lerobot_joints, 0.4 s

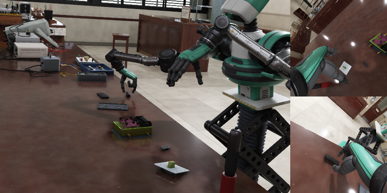R joints 77 0 75 56 -89 -115 131, 441 -495 36, 0 0 -100, -98 19 0, 21, tips 15 21 124, 15 72 125, 7 43 74, -10 40 66, -21 39 59. L joints 70 67 -36 115 67 -90 37, 519 295 277, 0 0 -100, -100 0 0, 96, tips 15 12 123, 21 -106 124, 4 -106 125, -13 -107 122, -28 -104 102. Torso joints 205. Base. Camera 1100 1374 540, -36 -89 -26, -93 36 8
{"right_j1.pos": 76.6, "right_j2.pos": 0.3, "right_j3.pos": 74.9, "right_j4.pos": 56.3, "right_j5.pos": -89.2, "right_j6.pos": -115.0, "right_j7.pos": 131.3, "right_grip.pos": 22, "right_thumb_x.pos": 15.1, "right_thumb_y.pos": 21.2, "right_thumb_z.pos": 124.2, "right_index_x.pos": 15.4, "right_index_y.pos": 71.9, "right_index_z.pos": 125.3, "right_middle_x.pos": 6.6, "right_middle_y.pos": 43.2, "right_middle_z.pos": 74.5, "right_ring_x.pos": -9.9, "right_ring_y.pos": 40.1, "right_ring_z.pos": 66.3, "right_little_x.pos": -21.3, "right_little_y.pos": 39.3, "right_little_z.pos": 59.5, "left_j1.pos": 69.9, "left_j2.pos": 67.1, "left_j3.pos": -35.6, "left_j4.pos": 115.1, "left_j5.pos": 66.5, "left_j6.pos": -89.6, "left_j7.pos": 36.6, "left_grip.pos": 100, "left_thumb_x.pos": 15.0, "left_thumb_y.pos": 12.0, "left_thumb_z.pos": 123.1, "left_index_x.pos": 21.1, "left_index_y.pos": -105.7, "left_index_z.pos": 124.2, "left_middle_x.pos": 4.0, "left_middle_y.pos": -106.2, "left_middle_z.pos": 125.3, "left_ring_x.pos": -12.5, "left_ring_y.pos": -106.9, "left_ring_z.pos": 121.5, "left_little_x.pos": -28.1, "left_little_y.pos": -104.4, "left_little_z.pos": 102.2, "t1.pos": 204.8, "forward.pos": 0.0, "left.pos": 0.0, "turn_left.pos": 0.0}

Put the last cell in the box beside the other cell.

{"right_j1.pos": 78.0, "right_j2.pos": 0.4, "right_j3.pos": 79.5, "right_j4.pos": 54.9, "right_j5.pos": -92.4, "right_j6.pos": -112.2, "right_j7.pos": 132.8, "right_grip.pos": 23, "right_thumb_x.pos": 15.2, "right_thumb_y.pos": 20.7, "right_thumb_z.pos": 124.3, "right_index_x.pos": 15.4, "right_index_y.pos": 72.4, "right_index_z.pos": 125.1, "right_middle_x.pos": 6.6, "right_middle_y.pos": 43.2, "right_middle_z.pos": 74.6, "right_ring_x.pos": -9.9, "right_ring_y.pos": 40.2, "right_ring_z.pos": 66.5, "right_little_x.pos": -21.3, "right_little_y.pos": 39.1, "right_little_z.pos": 59.8, "left_j1.pos": 69.6, "left_j2.pos": 67.2, "left_j3.pos": -35.7, "left_j4.pos": 115.1, "left_j5.pos": 66.4, "left_j6.pos": -89.3, "left_j7.pos": 36.5, "left_grip.pos": 100, "left_thumb_x.pos": 15.0, "left_thumb_y.pos": 12.0, "left_thumb_z.pos": 123.1, "left_index_x.pos": 21.1, "left_index_y.pos": -105.7, "left_index_z.pos": 124.2, "left_middle_x.pos": 4.0, "left_middle_y.pos": -106.2, "left_middle_z.pos": 125.3, "left_ring_x.pos": -12.6, "left_ring_y.pos": -106.9, "left_ring_z.pos": 121.5, "left_little_x.pos": -28.1, "left_little_y.pos": -104.4, "left_little_z.pos": 102.2, "t1.pos": 205.9, "forward.pos": 0.0, "left.pos": -0.1, "turn_left.pos": 0.0}
